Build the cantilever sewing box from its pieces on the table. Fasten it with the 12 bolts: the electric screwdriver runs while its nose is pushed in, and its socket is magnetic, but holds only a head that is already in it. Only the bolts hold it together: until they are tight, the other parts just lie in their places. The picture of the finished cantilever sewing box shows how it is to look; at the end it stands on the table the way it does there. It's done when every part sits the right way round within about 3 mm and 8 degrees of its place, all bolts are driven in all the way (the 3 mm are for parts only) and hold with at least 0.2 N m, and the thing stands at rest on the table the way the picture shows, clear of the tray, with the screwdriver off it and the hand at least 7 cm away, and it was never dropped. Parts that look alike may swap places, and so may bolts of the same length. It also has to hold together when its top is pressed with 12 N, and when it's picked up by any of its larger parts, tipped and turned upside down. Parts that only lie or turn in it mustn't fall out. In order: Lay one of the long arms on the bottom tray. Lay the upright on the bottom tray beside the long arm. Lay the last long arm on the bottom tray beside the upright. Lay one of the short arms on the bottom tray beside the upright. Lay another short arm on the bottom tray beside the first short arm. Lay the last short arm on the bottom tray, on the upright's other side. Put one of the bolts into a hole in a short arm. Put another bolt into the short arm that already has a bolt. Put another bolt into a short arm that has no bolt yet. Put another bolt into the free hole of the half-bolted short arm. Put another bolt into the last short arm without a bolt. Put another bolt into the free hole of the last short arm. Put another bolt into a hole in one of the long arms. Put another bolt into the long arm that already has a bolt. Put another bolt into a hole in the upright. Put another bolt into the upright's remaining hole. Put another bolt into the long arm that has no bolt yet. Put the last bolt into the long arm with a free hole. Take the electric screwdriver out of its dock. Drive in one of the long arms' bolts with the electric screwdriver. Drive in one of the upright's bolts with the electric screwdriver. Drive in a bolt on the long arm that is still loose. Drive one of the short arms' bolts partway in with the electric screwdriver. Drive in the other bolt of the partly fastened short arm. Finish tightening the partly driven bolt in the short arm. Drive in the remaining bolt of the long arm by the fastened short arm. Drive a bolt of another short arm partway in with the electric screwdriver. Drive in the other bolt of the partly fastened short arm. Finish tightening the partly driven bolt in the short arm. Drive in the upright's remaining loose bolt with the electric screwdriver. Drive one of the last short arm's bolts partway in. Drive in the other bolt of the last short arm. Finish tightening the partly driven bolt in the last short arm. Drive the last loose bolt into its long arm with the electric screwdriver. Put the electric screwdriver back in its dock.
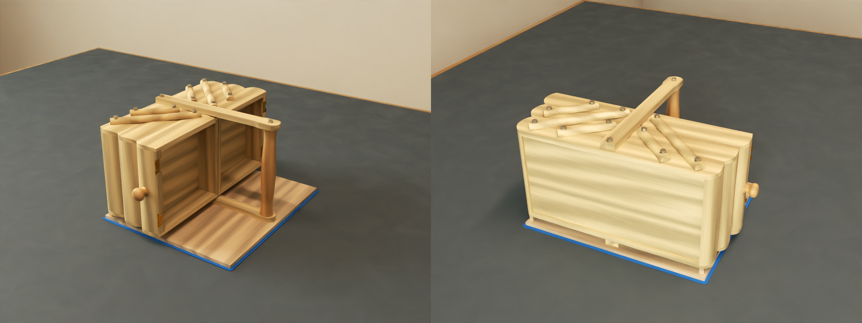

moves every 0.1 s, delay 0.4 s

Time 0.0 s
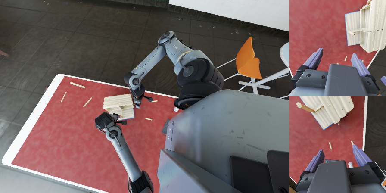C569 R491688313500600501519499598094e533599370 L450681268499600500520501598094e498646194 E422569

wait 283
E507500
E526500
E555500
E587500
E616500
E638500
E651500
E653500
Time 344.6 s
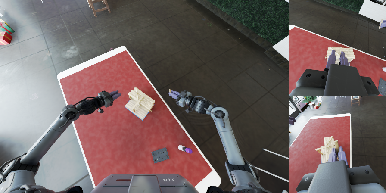C570 R538661322439553559569498573011e606638214 L447661320558552562573500432017e368621212 E500569

B510507522
hold
hold
hold
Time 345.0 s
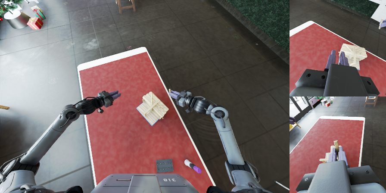C569 R543658319440553561571498571011e608635209 L452657319560552561571500430017e370618213 E500569

R500500500500500500497
R499500501500500500497
R500500500500500500497
R500500500500500500497
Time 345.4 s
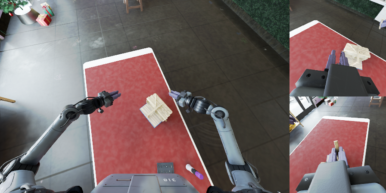C569 R548660315441553561571498571011e613637205 L457660316560552561571500430017e375621210 E500569

R500500500500500500497
R500500500500500500497
R500500500500500500497
R500500500500500500497
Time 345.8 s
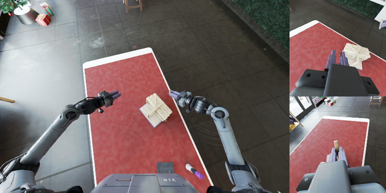C569 R548660316440553560571498571011e613637206 L457660316560552561572500430017e375621210 E500569

R500500500500500500497
R500500500500500500497
R500500500500500500497
R500500500500500500497
R500500500500500500497
R500500500501500500497
R500503502504500497497
R500508504508501493497
R498514506515501486500
R496519507520501480500
R495523508521499475500
R495526510520497470500
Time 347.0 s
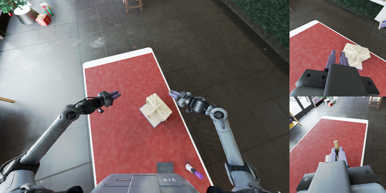C569 R548661316442552563570493571011e612638205 L457660316560552561572500430017e375621210 E500569

R495528510516494467500
R494529508511491466500
R494528507506487466500
R495528506502484465500
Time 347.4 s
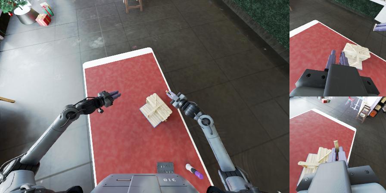C569 R546670320457548576560452564011e606641198 L457660316560553561572500430017e375621210 E500569

R494528506499482466500
R493528505496480468500
R493528505492478470500
R494528504490476471500
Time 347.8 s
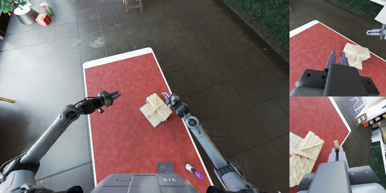C569 R544683324471555578517422561011e603643201 L457660316560553561572500430017e375621210 E500569

R493526503488474474500
R493525501486473477500
R494523500484473479500e474498542
R495522499482472481500
